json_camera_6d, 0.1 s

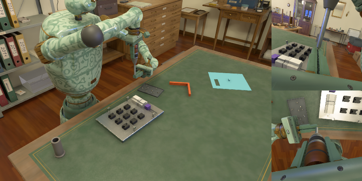R -7 -200 1165, 1 82 57, -45 51 -73, 38. L -1 -86 1253, -53 43 -73, -85 -30 44, 2. Base. Camera 775, -1 -82 -57
{"right": {"position": [-0.007, -0.200, 1.165], "rotation": [0.894, 0.243, -0.377, -0.448, 0.512, -0.733], "gripper": 0.038}, "left": {"position": [-0.001, -0.086, 1.253], "rotation": [0.033, -0.852, -0.523, -0.848, -0.301, 0.436], "gripper": 0.002}, "base": [0.000, 0.000, 0.000]}

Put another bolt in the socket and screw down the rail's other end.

{"right": {"position": [-0.007, -0.200, 1.165], "rotation": [0.894, 0.244, -0.376, -0.448, 0.510, -0.734], "gripper": 0.028}, "left": {"position": [-0.001, -0.087, 1.250], "rotation": [0.033, -0.856, -0.516, -0.848, -0.297, 0.439], "gripper": 0.000}, "base": [0.000, 0.000, 0.000]}
